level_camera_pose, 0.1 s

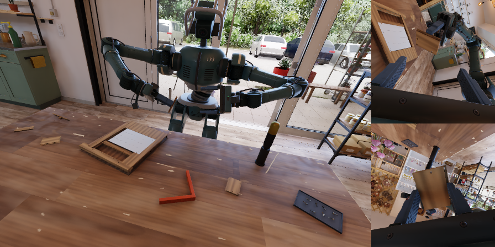R -44 314 698, 92 37 -16, -8 55 83, 50. L 101 284 691, -96 19 21, -3 -80 59, 93. Base. Camera 563, 4 51 86, 100 -8 0
R489578424592537484492555583050 L525571423404519521497420559093 B500500500

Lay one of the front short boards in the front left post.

R480587419581557487473556578044 L531579413411542520487437576093
